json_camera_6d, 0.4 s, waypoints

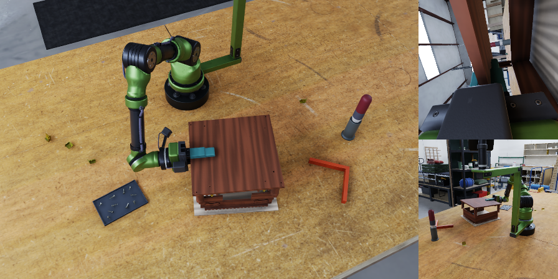R 5 44 1146, 100 -9 0, 5 57 82, 12. Camera 1097, 1 -58 -81
{"arm": {"position": [0.005, 0.044, 1.146], "rotation": [0.071, 0.815, -0.575, 0.051, 0.573, 0.818], "gripper": 0.012}}

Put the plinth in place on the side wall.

{"arm": {"position": [0.011, 0.044, 1.146], "rotation": [0.069, 0.815, -0.575, 0.035, 0.574, 0.818], "gripper": 0.000}}
